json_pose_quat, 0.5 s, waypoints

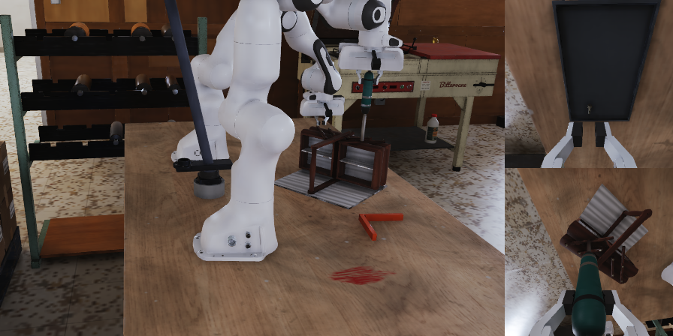R 507 -27 369, 0 0 -100, -97 26 0, 30. L 609 634 49, 0 -1 -100, -100 3 0, 14. Camera -230 -1581 674, 22 91 -34, 98 -22 3
{"right": {"position": [0.507, -0.027, 0.369], "rotation": [0.001, 0.609, -0.793, -0.001], "gripper": 0.030}, "left": {"position": [0.609, 0.634, 0.049], "rotation": [0.000, 0.697, -0.717, 0.003], "gripper": 0.014}}

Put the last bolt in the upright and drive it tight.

{"right": {"position": [0.507, -0.027, 0.363], "rotation": [0.001, 0.608, -0.794, 0.001], "gripper": 0.000}, "left": {"position": [0.607, 0.634, 0.039], "rotation": [0.001, 0.688, -0.725, 0.003]}}
